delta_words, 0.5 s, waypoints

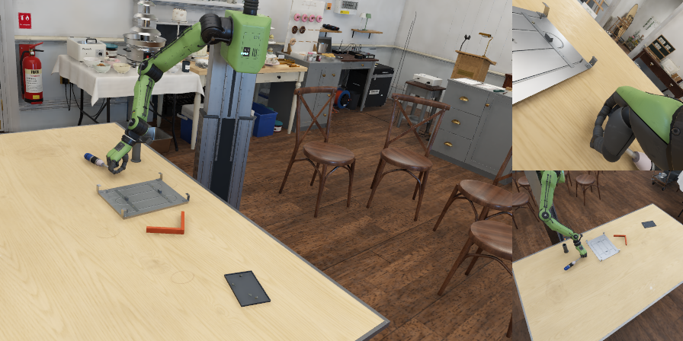R -470 885 1777, -7 99 9, -60 3 -80, 0, tips 18 39 106, 20 51 108, 7 44 65, -10 42 57. Base. Camera 1657, 6 40 91, 99 -15 0

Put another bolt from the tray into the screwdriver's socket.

R left 7 away 4t501503498i500497498m500500500r500499501 B500500500
